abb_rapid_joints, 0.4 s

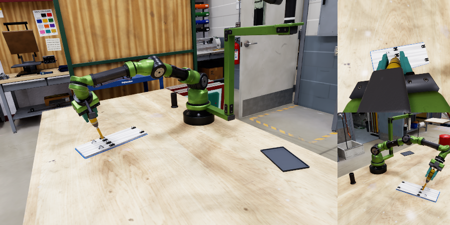R joints -25 63 -36 40 -44 114 40, 550 3 151, -12 -62 -77, -94 -18 29, 34. Camera 621 1013 473, -38 -86 -33, -90 43 -8
MoveAbsJ [-25.2,63.5,-36.1,39.8,-43.8,114.4,40.2], vmax, fine, tool0;
g_MoveTo 33.7;

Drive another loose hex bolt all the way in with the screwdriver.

MoveAbsJ [-29.6,46.7,-32.0,66.1,-31.3,86.5,58.5], vmax, fine, tool0;
g_MoveTo 0.0;
